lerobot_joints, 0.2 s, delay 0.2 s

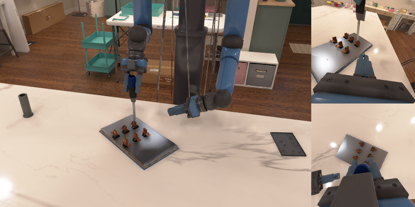R joints -12 -17 127 -5 -80 12, 428 -162 212, 50 2 -87, 0 -100 -2, 35. L joints -4 -5 76 68 -79 74, 380 -6 98, 1 -91 -41, -100 -1 0, 3. Torso joints 785. Camera 1369 166 747, -83 -20 -52, -24 97 0
{"right_j1.pos": -12.0, "right_j2.pos": -17.0, "right_j3.pos": 127.0, "right_j4.pos": -5.3, "right_j5.pos": -80.3, "right_j6.pos": 11.8, "right_grip.pos": 38, "left_j1.pos": -3.5, "left_j2.pos": -4.5, "left_j3.pos": 76.2, "left_j4.pos": 68.0, "left_j5.pos": -79.3, "left_j6.pos": 74.4, "left_grip.pos": 3, "t1.pos": 785.1}

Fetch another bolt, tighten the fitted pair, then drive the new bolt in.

{"right_j1.pos": -14.4, "right_j2.pos": -19.1, "right_j3.pos": 125.0, "right_j4.pos": -6.5, "right_j5.pos": -76.5, "right_j6.pos": 14.5, "right_grip.pos": 0, "left_j1.pos": -3.5, "left_j2.pos": -4.5, "left_j3.pos": 76.1, "left_j4.pos": 68.0, "left_j5.pos": -79.3, "left_j6.pos": 74.4, "left_grip.pos": 6, "t1.pos": 785.2}
